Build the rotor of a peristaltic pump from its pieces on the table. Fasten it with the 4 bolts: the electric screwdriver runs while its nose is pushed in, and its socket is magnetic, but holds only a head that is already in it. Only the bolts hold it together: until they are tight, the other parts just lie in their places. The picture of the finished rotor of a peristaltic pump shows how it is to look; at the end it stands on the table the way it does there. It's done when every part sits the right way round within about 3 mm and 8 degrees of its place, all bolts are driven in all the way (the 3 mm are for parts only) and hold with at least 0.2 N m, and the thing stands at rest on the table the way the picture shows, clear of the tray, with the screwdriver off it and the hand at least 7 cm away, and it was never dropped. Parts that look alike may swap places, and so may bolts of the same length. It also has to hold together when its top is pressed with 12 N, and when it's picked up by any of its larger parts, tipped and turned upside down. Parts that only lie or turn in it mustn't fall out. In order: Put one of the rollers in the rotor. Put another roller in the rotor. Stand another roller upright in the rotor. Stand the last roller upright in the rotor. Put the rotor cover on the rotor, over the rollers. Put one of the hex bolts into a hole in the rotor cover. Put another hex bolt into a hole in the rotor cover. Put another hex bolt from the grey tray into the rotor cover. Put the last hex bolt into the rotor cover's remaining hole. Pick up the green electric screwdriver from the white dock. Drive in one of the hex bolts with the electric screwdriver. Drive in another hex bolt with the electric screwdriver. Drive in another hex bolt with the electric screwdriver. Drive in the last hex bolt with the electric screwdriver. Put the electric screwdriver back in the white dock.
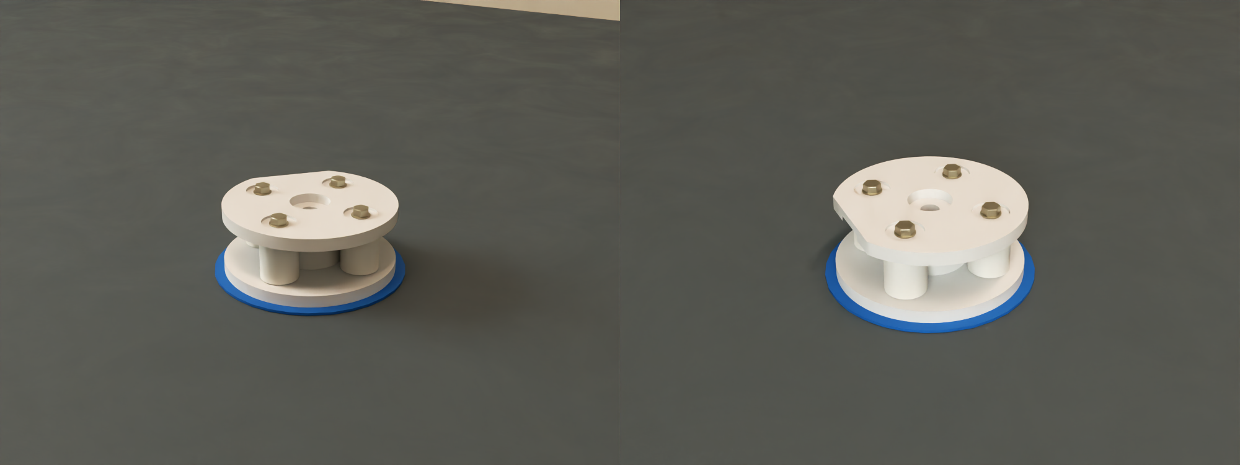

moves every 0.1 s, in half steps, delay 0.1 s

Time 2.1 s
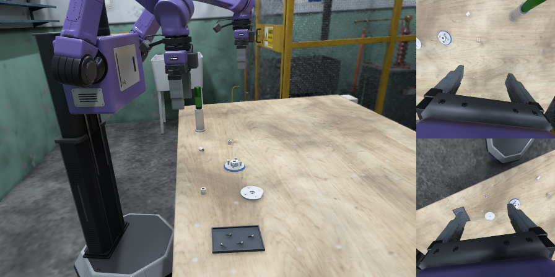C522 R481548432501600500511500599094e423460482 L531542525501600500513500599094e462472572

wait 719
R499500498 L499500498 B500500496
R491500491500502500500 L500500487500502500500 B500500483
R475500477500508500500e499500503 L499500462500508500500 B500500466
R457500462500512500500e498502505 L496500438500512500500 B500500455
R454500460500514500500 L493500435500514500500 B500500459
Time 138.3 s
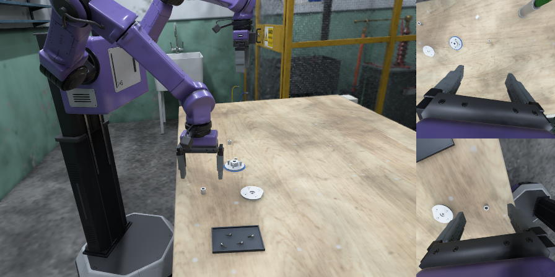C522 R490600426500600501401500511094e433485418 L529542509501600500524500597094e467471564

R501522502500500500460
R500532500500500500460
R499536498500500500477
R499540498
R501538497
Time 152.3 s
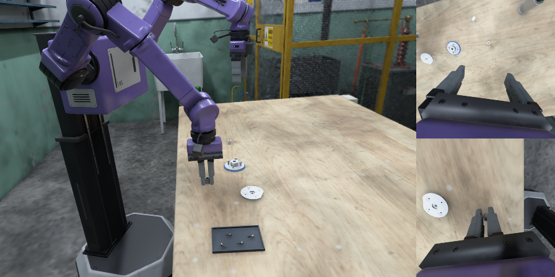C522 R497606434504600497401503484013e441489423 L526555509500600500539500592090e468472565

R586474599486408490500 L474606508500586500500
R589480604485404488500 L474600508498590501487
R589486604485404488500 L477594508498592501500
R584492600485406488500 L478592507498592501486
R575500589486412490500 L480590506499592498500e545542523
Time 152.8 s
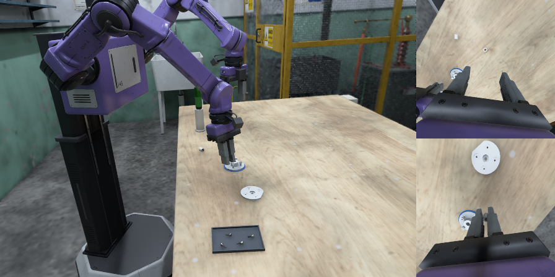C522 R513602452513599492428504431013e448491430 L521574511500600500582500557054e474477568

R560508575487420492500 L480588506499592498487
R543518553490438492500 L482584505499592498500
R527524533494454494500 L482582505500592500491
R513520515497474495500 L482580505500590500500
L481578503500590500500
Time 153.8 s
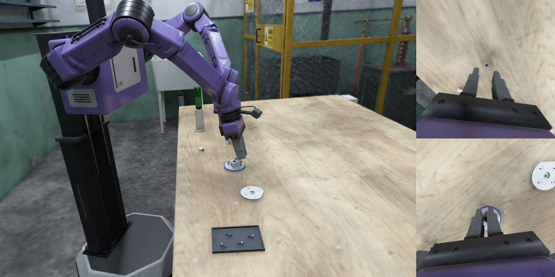C522 R523606465523597493471500404013e456499436 L514606513500600500582500443031e490498574

L500518500
L500506500500502500496
hold
hold
hold
hold
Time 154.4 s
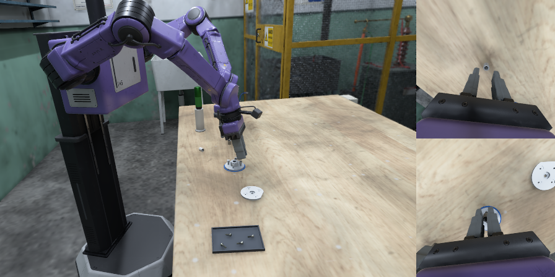C522 R523606465522597493471500404013e456499436 L514608513500600500580500440030e491500573

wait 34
R500500500
R500502500
R500504500
R500506500
R502506499
R500506500
R500506500
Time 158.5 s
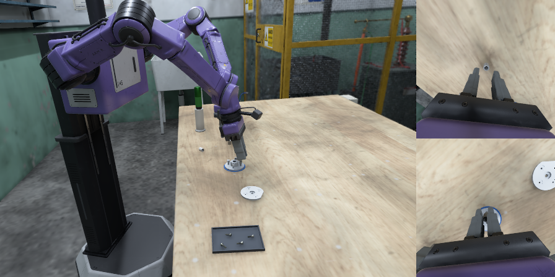C522 R523607465522597493471500404013e456499437 L514608513500600500580500440030e491500573

R498508501
R500506500
R503504498
R505502497
R507502496
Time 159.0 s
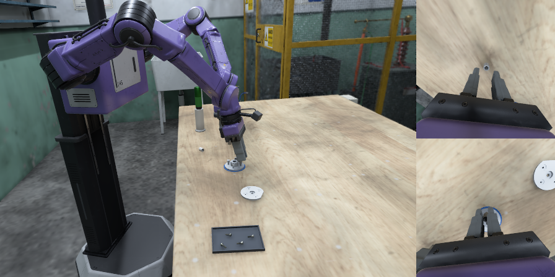C522 R524608465522597493471500404013e456500437 L514608513500600500580500440030e491500573

R508502497
R509500496
R509502496500500507500
R509504496505500521500
R508508497509500530500
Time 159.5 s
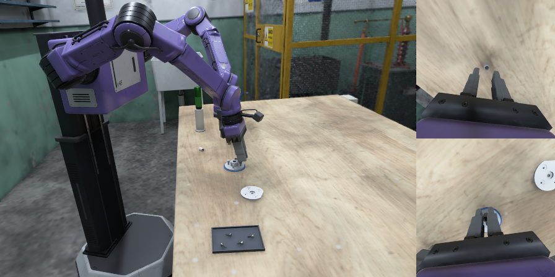C522 R524608465517598494471499404013e457503436 L514608513500600500580500440030e491500574

R503510498511500531500
R502512499508500523500
R500514500
R500514500
R500514500
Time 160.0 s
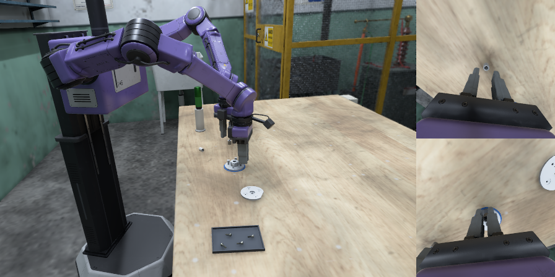C522 R524610465502600499471500404013e459510435 L514608513500600500580500440030e491500574

R500512500
R500508500
hold
R500502500
hold
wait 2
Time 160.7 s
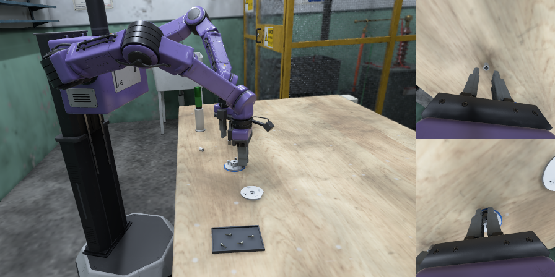C522 R524612465502600499471500404013e460511436 L514608513500600500580500440030e491500573

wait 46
L500500500500500500494
L500506500
L500514500
L500524500
L501528502
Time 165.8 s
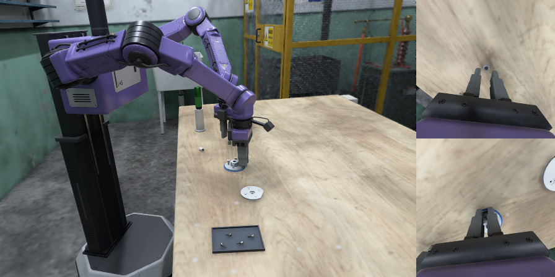C522 R524612465502600499471500404013e460511436 L514610513500600500580500440024e491501573

L501528502500502500500
L501522502500502500503
L500516500
L497510499500500500495
hold
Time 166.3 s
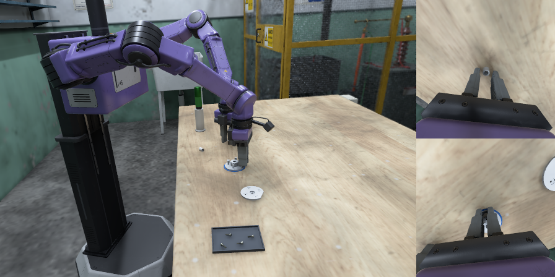C522 R524612465502600499471500404013e460511436 L514614513499600500579500439027e492503572

hold
hold
L500498500500500500486
hold
hold
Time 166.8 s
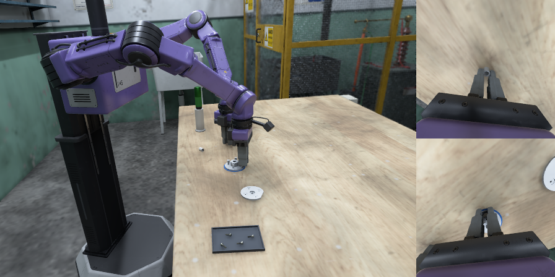C522 R524612465502600499471500404013e460511436 L514615513500600500579500439013e492503572

hold
L500500500500500500495
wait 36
R500500500500500500514
R500500500500500500507
hold
hold
hold
hold
R500488500 L501490497500502500500
R500470500 L500474490498506501500
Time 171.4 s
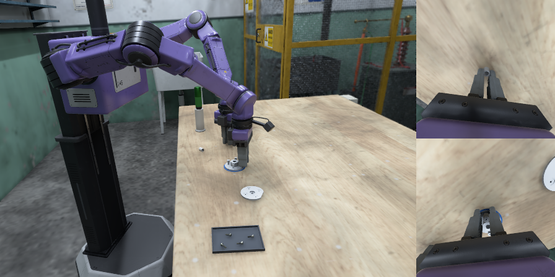C522 R524612465502600499471500404020e460511436 L514615513499600500579500439013e492503572

R494450485e483474478 L498458468496518505500
R486438461 L493450440494532509500
R475442427 L489454409495546513500
R468454399 L487460384493556514500
R463472378501500502500 L485470368491560516500
